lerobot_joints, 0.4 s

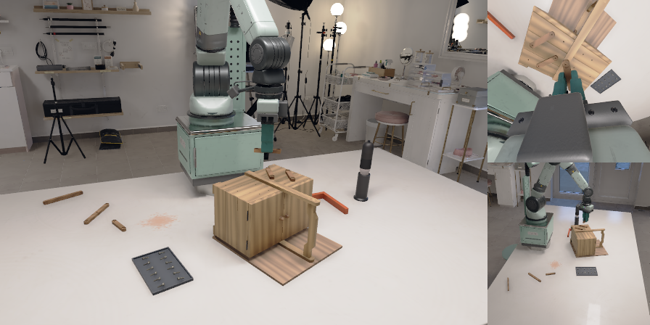R joints 14 18 22 126 -9 38 -48, 369 5 263, 1 1 -100, 89 -46 1, 12. Camera 1160 -374 549, -87 35 -35, 37 93 2
{"j1.pos": 14.3, "j2.pos": 17.8, "j3.pos": 22.2, "j4.pos": 125.5, "j5.pos": -9.5, "j6.pos": 37.7, "j7.pos": -48.0, "grip.pos": 12}

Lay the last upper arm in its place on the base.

{"j1.pos": 16.0, "j2.pos": 23.9, "j3.pos": 15.6, "j4.pos": 131.3, "j5.pos": -13.5, "j6.pos": 25.5, "j7.pos": -44.2, "grip.pos": 6}
